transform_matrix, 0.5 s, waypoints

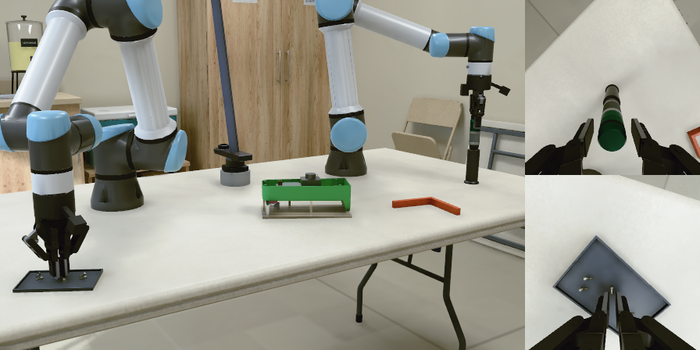R 561 -692 35, 0 0 -100, 26 -97 0, 8. L 409 671 207, 0 0 -100, 77 -64 0, 52. Camera 1699 -909 452, -84 50 -21, 51 86 0
right matrix: 0.967 0.256 -0.002 0.561 0.256 -0.967 -0.005 -0.692 -0.003 0.004 -1.000 0.035; gripper: 0.008
left matrix: 0.642 0.767 -0.001 0.409 0.767 -0.642 0.002 0.671 0.001 -0.002 -1.000 0.207; gripper: 0.052

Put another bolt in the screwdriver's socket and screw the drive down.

right matrix: 0.968 0.250 -0.001 0.560 0.250 -0.968 -0.007 -0.692 -0.003 0.006 -1.000 0.029
left matrix: 0.642 0.767 0.002 0.409 0.767 -0.642 0.005 0.671 0.005 -0.002 -1.000 0.186; gripper: 0.012
